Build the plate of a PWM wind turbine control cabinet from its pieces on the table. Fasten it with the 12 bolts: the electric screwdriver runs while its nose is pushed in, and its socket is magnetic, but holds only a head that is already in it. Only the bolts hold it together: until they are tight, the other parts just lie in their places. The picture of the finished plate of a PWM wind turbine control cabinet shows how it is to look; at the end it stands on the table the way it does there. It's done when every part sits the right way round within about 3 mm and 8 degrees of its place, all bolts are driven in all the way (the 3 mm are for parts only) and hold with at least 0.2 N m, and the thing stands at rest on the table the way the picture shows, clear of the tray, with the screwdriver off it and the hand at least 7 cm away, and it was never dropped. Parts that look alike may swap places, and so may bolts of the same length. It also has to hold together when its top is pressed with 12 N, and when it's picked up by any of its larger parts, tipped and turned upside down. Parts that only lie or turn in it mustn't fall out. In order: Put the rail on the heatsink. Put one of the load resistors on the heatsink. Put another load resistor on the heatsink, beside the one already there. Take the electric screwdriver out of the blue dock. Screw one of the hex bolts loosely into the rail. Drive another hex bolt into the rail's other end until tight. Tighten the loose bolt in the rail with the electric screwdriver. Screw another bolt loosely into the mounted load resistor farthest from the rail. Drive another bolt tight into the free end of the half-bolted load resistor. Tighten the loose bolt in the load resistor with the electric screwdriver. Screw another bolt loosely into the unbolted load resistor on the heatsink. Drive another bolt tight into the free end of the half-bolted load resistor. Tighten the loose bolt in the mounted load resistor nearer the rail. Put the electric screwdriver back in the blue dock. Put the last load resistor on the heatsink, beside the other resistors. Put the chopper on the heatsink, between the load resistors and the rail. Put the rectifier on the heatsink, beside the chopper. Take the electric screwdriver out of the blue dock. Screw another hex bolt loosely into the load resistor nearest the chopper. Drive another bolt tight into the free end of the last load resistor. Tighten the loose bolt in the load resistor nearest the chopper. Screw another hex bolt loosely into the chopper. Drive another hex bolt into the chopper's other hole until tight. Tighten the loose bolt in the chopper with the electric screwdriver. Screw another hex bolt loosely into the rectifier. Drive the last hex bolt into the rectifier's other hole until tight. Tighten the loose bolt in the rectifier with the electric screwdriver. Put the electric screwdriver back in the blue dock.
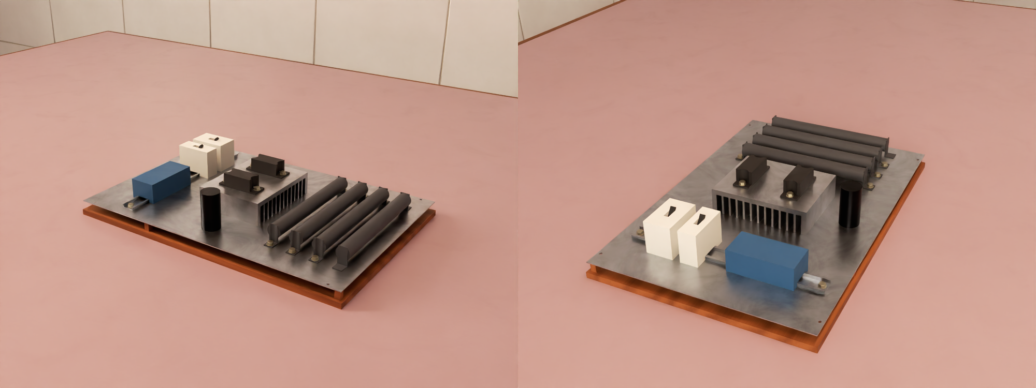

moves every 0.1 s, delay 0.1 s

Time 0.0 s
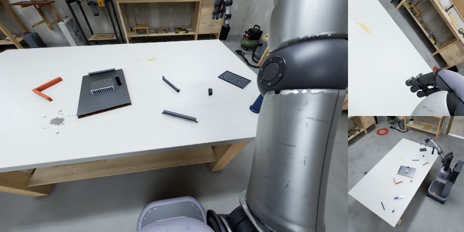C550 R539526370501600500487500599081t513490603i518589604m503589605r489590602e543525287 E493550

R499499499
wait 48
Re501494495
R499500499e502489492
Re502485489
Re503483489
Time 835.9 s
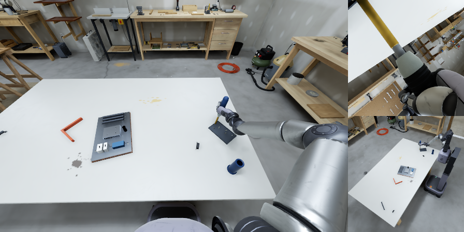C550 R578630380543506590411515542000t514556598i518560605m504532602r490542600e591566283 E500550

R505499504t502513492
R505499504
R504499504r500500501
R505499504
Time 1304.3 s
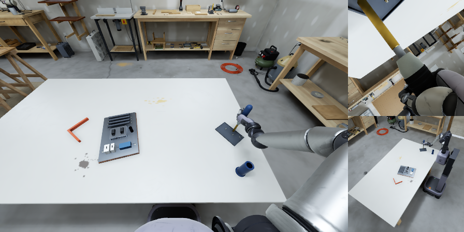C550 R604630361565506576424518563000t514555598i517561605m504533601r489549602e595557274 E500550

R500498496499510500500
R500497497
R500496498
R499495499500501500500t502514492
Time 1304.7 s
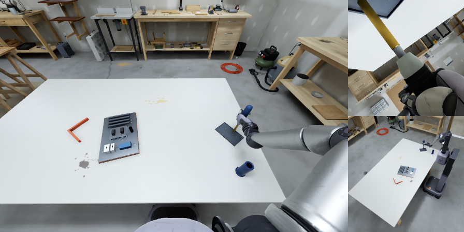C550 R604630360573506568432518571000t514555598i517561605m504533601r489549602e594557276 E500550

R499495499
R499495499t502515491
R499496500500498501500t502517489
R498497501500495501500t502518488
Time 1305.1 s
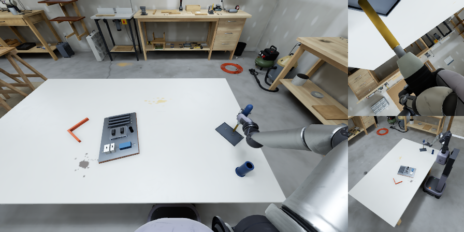C550 R604629360573506568432518571000t514553599i517561605m504533601r489549602e594556275 E500550

R497498502501489501500t502516489
R496498504501482500500t502515490
R495498505500477500500t502514491
R495498505500475500500
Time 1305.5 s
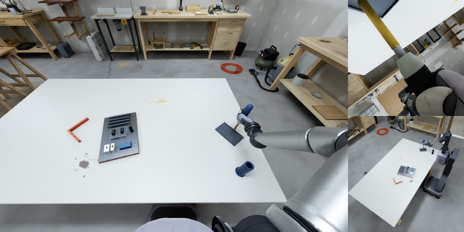C550 R603629361564506577424517562000t514556598i517561605m504532601r489549602e595556274 E500550

R494499504500474500500
R494499503500474500500
R493500503499474500500
R491500502499474500500
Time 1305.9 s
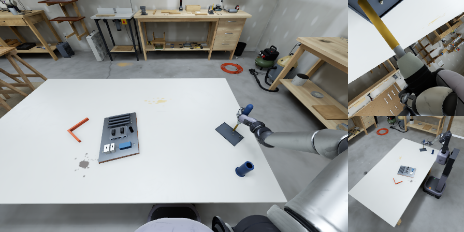C550 R601629363540505591409517539000t514555598i517561605m504532601r489549602e597559272 E500550

R491500502499474500500
R491500502499473500500
R491499501499473500500
R491498501499473500500
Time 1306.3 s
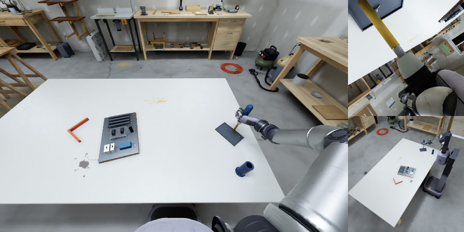C550 R598629365512506599402518511000t514555598i517561605m504532601r489549602e595561276 E500550

R491498500500474500500
R491498500500474500500
R493499499500478500500
R494499499499482500500
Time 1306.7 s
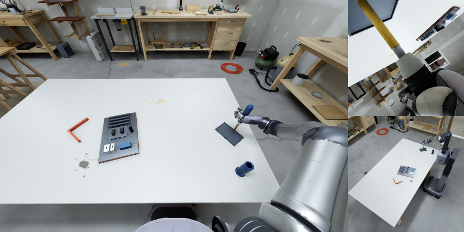C550 R595629365483506598403518483000t514555598i517561605m504532601r489549602e592568282 E500550

R495499498499489500500
R497499499500494500500
R498500499
R499502499
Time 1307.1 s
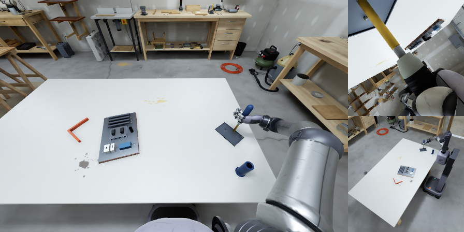C550 R594629365471506596406517470000t514555598i517561605m504532601r489549602e590574285 E500550

R499502499
R499502499t501514491
R499500500499502499500
R499499501499505499500
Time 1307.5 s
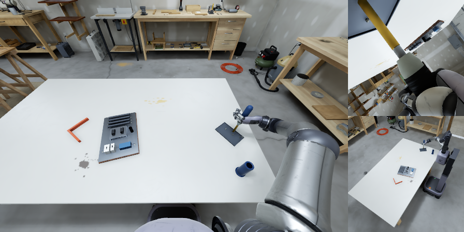C550 R594630365471506595406517470000t514555598i517561605m504532601r489549602e590576286 E500550

R499499503500510499500
R498499506500516500500
R497499507500521500500t502514491
R496499508500523500500e508477488
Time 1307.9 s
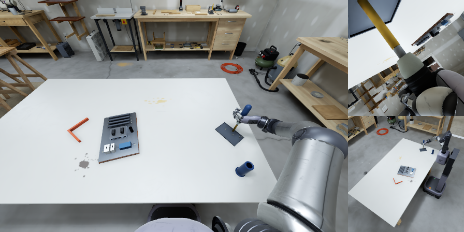C550 R594631367482506598403518481000t514555598i517561605m504532601r489549602e590572285 E500550

R496499508499524500500
R497499507499524500500
R497499507499524500500
R496499507500524500500
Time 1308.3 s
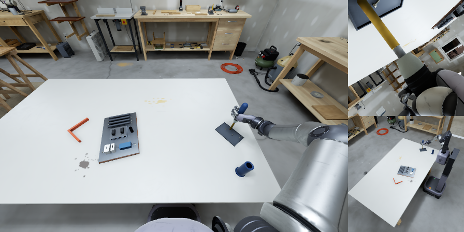C550 R594631370509506599402518508000t514555598i517561605m504532601r489549602e592565281 E500550

R496499507500524500500
R495499506499524500500
R495499505499524500500
R495499504499524500500
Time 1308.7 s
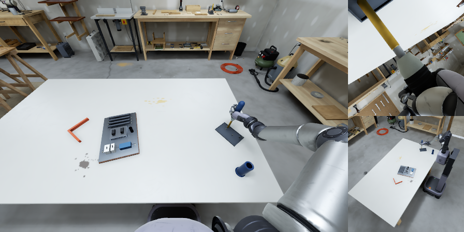C550 R594631372535506593408518534000t514555598i517561605m504532601r489549602e594563278 E500550

R494499504499524500500
R494499504499524500500
R495499504499524500500e486497515
R496499504499523500500
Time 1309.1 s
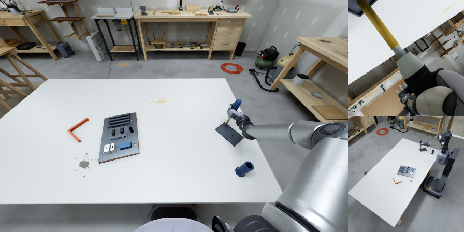C550 R593631373558506581419518556000t514555598i517561605m504532601r489549602e592562280 E500550

R498498504499519500500
R500498505
R501498507
R503498507500503500500
